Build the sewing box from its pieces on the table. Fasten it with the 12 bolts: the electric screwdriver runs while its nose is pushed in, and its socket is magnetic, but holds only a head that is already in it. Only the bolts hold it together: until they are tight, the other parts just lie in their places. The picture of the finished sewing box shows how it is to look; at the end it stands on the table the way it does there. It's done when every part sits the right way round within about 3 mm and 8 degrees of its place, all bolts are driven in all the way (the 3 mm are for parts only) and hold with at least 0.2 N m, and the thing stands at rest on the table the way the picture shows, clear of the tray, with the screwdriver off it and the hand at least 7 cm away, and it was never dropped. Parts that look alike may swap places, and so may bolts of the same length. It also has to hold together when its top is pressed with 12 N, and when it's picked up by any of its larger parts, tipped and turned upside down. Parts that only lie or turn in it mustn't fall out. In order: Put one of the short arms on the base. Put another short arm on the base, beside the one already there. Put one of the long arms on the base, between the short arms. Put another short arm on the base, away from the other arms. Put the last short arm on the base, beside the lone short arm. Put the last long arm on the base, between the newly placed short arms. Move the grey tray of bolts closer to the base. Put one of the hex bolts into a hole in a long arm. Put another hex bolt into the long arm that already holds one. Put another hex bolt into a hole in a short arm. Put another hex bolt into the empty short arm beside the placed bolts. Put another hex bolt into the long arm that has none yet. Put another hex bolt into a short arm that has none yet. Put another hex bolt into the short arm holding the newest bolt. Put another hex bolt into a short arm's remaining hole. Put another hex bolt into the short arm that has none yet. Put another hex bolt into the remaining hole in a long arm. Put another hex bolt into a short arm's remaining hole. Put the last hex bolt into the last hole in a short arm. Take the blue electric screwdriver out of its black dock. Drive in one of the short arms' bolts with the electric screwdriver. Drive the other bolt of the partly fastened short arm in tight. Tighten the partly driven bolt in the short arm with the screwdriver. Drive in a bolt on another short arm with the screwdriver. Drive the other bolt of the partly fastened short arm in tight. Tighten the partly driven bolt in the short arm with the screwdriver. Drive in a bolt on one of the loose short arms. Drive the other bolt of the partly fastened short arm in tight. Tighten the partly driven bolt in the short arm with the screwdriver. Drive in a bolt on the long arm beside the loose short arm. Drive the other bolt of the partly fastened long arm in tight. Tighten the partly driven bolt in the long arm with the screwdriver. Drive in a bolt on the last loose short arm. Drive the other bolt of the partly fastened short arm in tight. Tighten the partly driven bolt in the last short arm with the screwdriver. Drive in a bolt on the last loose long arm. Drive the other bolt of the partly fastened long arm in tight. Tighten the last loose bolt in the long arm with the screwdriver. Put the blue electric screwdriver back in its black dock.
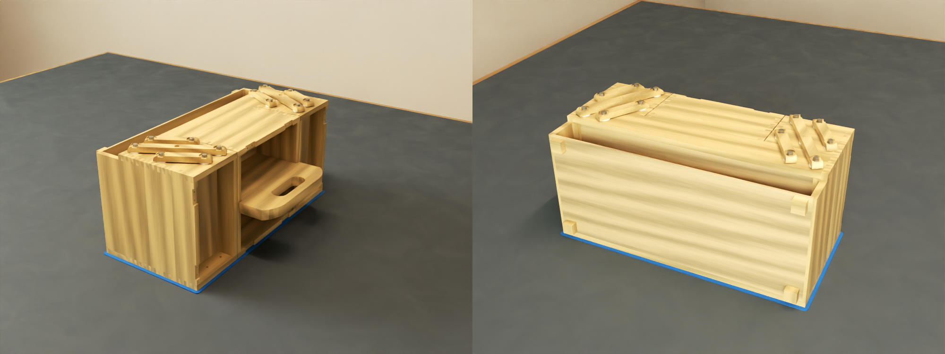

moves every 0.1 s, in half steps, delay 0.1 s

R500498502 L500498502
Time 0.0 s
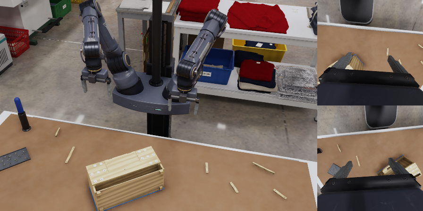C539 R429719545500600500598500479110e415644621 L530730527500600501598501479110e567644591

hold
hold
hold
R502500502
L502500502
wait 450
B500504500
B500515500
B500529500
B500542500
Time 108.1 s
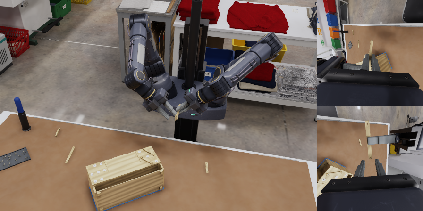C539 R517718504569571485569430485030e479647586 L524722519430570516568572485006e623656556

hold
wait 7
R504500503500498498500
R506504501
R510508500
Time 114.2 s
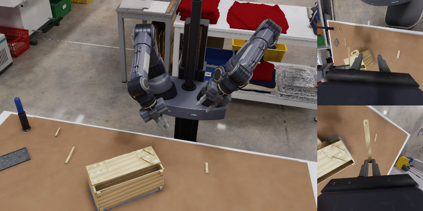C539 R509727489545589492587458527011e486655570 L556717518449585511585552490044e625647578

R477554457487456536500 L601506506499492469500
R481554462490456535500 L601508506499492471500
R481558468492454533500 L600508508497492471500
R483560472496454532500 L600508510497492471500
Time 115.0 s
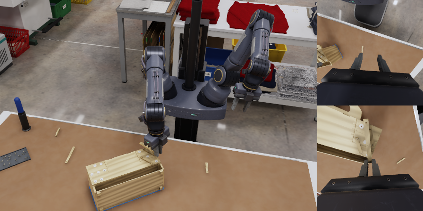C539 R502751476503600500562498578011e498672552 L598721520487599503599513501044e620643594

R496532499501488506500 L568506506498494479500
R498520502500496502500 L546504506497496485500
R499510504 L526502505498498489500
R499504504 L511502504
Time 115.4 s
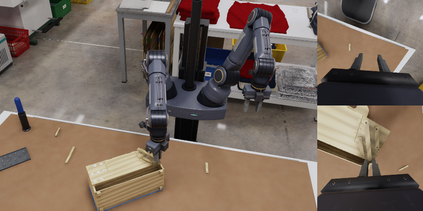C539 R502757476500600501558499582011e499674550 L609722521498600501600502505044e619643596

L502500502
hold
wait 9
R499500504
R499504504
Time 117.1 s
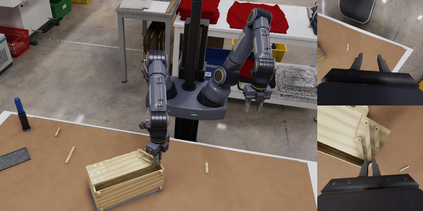C539 R502759476499600501558500582011e499675550 L610722521499600501600501505044e619643596

R499508504
hold
R498500502
R498500502
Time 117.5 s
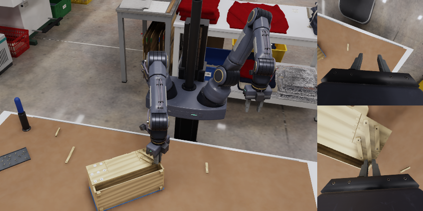C539 R502760476499600501558500582011e499675550 L610722521499600501600501505044e619643596

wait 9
R500500502500500500514
R500500502500500500505
hold
hold
hold
hold
hold
hold
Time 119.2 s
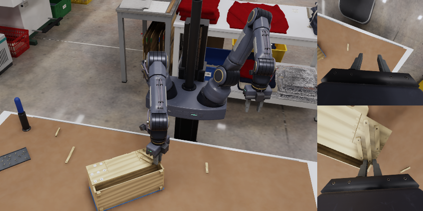C539 R502761476499600501558500582016e499675549 L610722521499600501600501505044e619643596

hold
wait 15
R500494502
R500490502
R503478505500502500500
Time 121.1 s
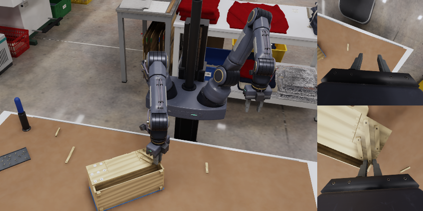C539 R502760476499600501558500582016e499675550 L610722521499600501600501505044e619643596

R509468506500504500514
R523460510498510500500
R538460515498518500500
R559468523500524500500e539482519
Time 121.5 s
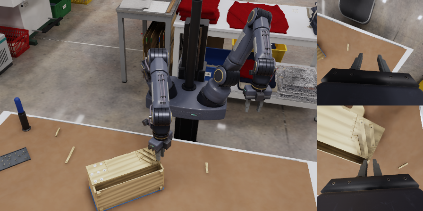C539 R505753477499600500562500578016e501672551 L610722521499600501600501505044e619643596

R574482528500530500500
R586498530500534500500
R590510531500536500500
R586522530500534500500
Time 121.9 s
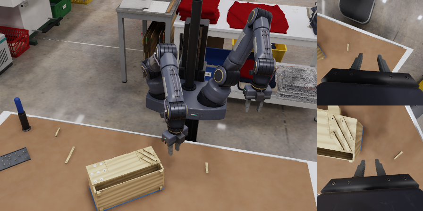C539 R524751483499600500580501559030e513669557 L610722521499600501600501505044e619643596

R584528530498534498500
R582536529498534498500
R578542529500536500500
R571548523500534500500
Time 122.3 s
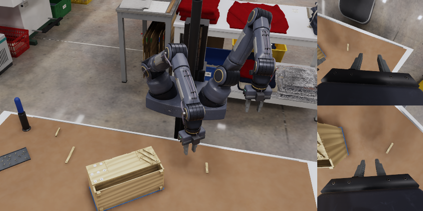C539 R542759489499600500593501537030e524671559 L610722521499600501600501505044e619643596

R569556521498534498500e556534504
R563564522498536498500
R557568525500536500500
R545570520500532500500
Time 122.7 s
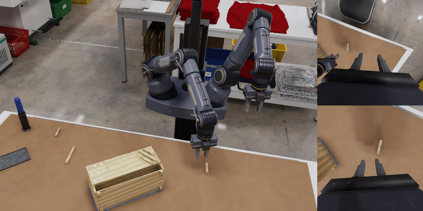C539 R556773493499600500599501512030e535678560 L610722521499600501600501505044e619643596

R538570515498530498500
R527564509498524498500
R519554506500518500500
R511542504500510500500
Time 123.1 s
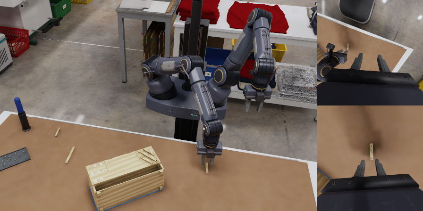C539 R562787495500600500600500493030e541687558 L610722521499600501600501505044e619643596

R504528503
R500516502
R500506502
hold
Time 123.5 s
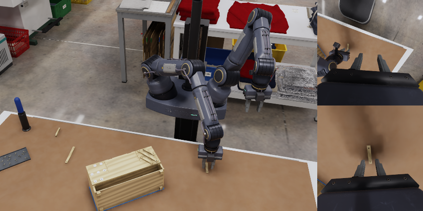C539 R563791495500600500600500492030e542690557 L610722521499600501600501505044e619643596

hold
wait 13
R498500500
R498502500
R498508500
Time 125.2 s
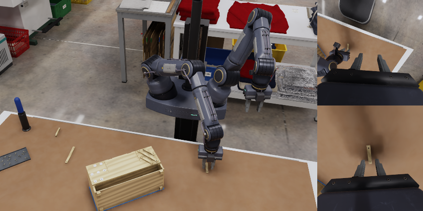C539 R563791494500600500600500492030e542690557 L610722521499600501600501505044e619643596

R498514500
R498518500
R498518500
R500516500
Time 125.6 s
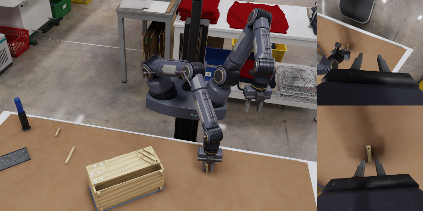C539 R563795494500600500600500492030e542693556 L610722521499600501600501505044e619643596

R500510502
R500504502
R498500502
hold
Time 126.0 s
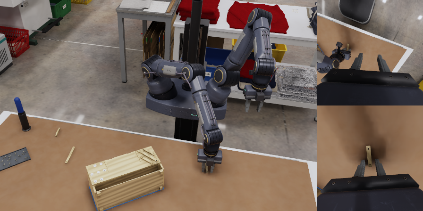C539 R563797494500600500600500492030e542694555 L610722521499600501600501505044e619643596

R498498502500500500470
hold
hold
hold
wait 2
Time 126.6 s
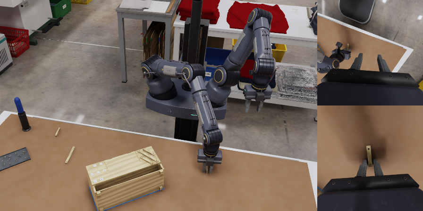C539 R563797494500600500600500492011e542694555 L610722521499600501600501505044e619643596

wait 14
R500496502
R500492502
R498480502498500498500
R498466502499500494500
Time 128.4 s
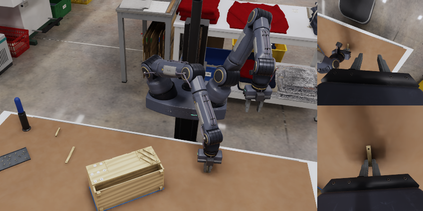C539 R563796494500600500600500492011e542693556 L610722521499600501600501505044e619643596

R497446504496502487500
R495430507496502479500
R493416507494502468500 L495496503500500502500
R489408506493504460500e419416512 L491494502499500504486
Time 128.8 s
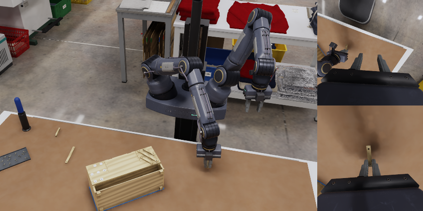C539 R563784494512599497599488491011e532678558 L610722521499600501600501505044e619643596

R484404507494504456500 L478488500502502513500
R482400511492504454500 L462482499504504523500
R475402514493504452500 L442474497506506536500
R469406517492502454500 L425466499508508546500
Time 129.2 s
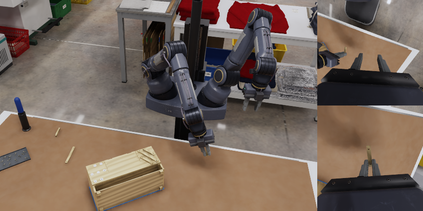C539 R559763496543590490589456490011e509662562 L604719520486599503599514503033e620643595

R462408518494502454500 L413468496509508552500
R458408519494502452500 L403474495508508556500
R453412522494502452500e389482531 L399478494508508558500
R449414523493502452500 L399480494508508558500
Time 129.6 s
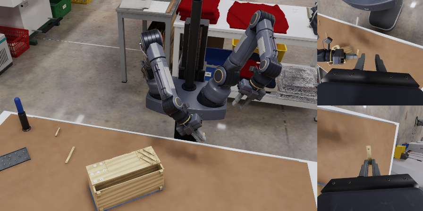C539 R551744499570570485569429491011e484656568 L585713519451586511587550499030e622645588

R444418526493502450500 L401482494505506560500
R438426527494502452500 L404484493503506560500e527522450
R431428532494500452500 L406488493503504560500
R429430534494500452500 L409494496504504558500
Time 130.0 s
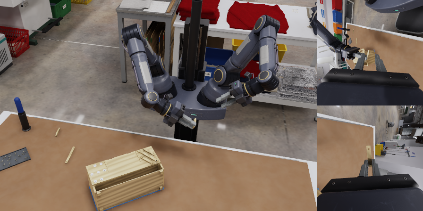C539 R539727505589541480541409495011e466656577 L565709517420557517558581498030e627648578

R429438534494500452500 L407500495503504560500
R435448531496500457500e461512515 L412504494504502558500
R453462522496498465500 L420508493503502551500
R473472515498498475500 L427510497500502543500
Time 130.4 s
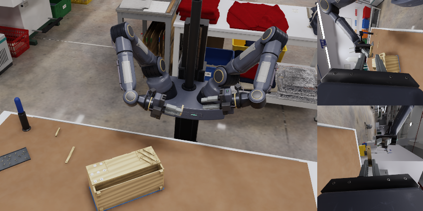C539 R526716511597513478513401498011e458657581 L548709516405524520524597500030e632655566

R492484509499498484500 L436510503500500533500
R507492505 L448508507501500518500
R510496502 L462504509501500508500
R508498501 L472500509
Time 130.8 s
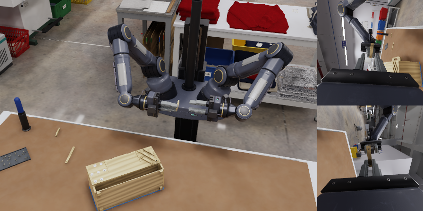C539 R524712512598500479500400500011e456658581 L534711515402500521500600501030e635667550

L484500507
L493500505
R500498502
hold
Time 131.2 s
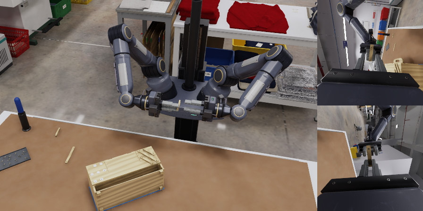C539 R524712512598500479500400500011e456658581 L531711516402499521499600501030e634668549

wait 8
L497500504
L493502505
L486502508
L482504509
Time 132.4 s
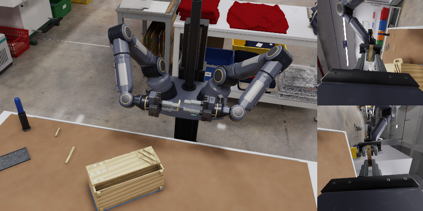C539 R524712512598500479500400500011e456658581 L530712517402499521499600501030e634668549

L478502510
L478500508498500500500
L482498507
L489496506
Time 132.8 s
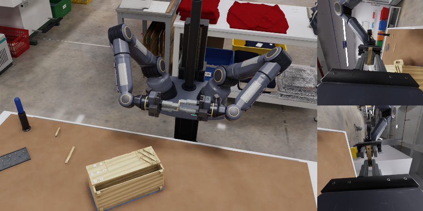C539 R524712512598500479500400500011e456658581 L525712518402499521499600500030e633668547

hold
hold
L502500502500500500470
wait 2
L500498502
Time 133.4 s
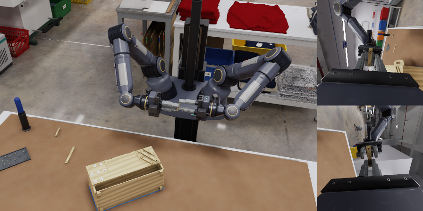C539 R524712512598500479500400500011e456658581 L524712518402499521499600501029e632668546

hold
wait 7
R500498502500500500533
hold
hold
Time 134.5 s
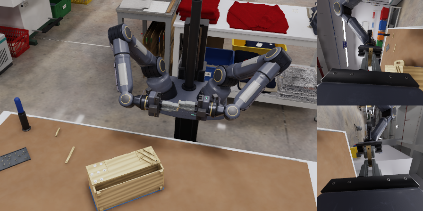C539 R524712512598500479500400499011e456658581 L524712518402499521499600501010e632668546

hold
hold
hold
hold
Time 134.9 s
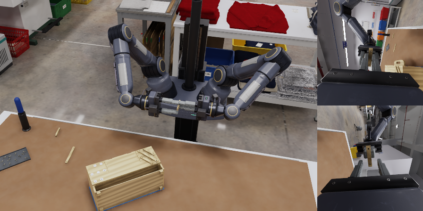C539 R524712512598500479500400499044e456658581 L524712518402499521499600501010e632668546

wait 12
R497500504 L506498501
R489500504 L513498498
R476498508 L525500494500500498500
R463498512500500502500 L539502487501500492500
R450502519502500509500 L556506472503500482500
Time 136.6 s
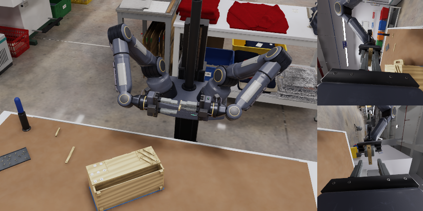C539 R521712513598500479500400499044e455658583 L528712517402500521501600501010e634667549

R442504526507500518500 L565508457506498469500
R435508533511502528500 L571512444508496455500
R429510542515502539500 L575516434510496445500
R428512550518502548500 L574520430509492439500
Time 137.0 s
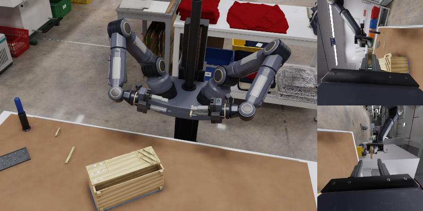C539 R508714519596517478516401493044e456652594 L542715507405525520526596506010e631661555

R423512553519502552500 L576522427510490437500
R421512553519502552500 L576522427508486436500
R420512548519504552500 L579522425506484436500
R416512550520506557500 L583520424504482436500
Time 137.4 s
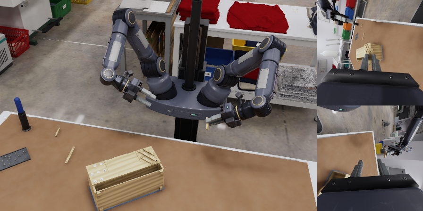C539 R491716530583553481550416479044e461646608 L558720491424563516565574515010e624658553

R416514550518506556500 L585520424503480438500
R413512551518506556500 L586522420501478437500
R415512552517506554500 L583524424497478438500
R417510554516506556500 L585526426495478440500
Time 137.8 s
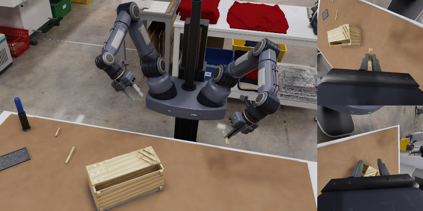C539 R473719540554583487577445466044e465644619 L577724474458590509588538528010e615661545

R421508555515508553500 L575524436494480446500
R419506552515508553500 L561524446494482454500
R427506546514506547500 L539520462494488466500
R440506538509504538500 L522514480497494481500
